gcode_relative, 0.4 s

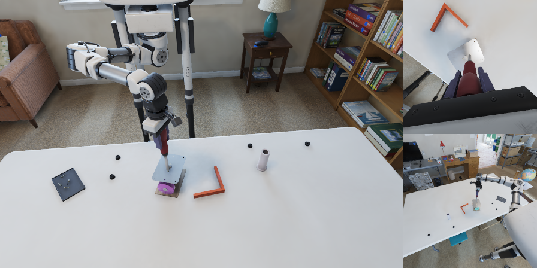R 737 39 266, 0 1 -100, 86 -50 0, 37. Base. Camera 1331 127 851, -72 6 -69, 9 100 -1

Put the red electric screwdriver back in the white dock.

G91 G1 X-0.2 Y1.0 Z2.9 A0.0 B0.0 C0.0 S0.4
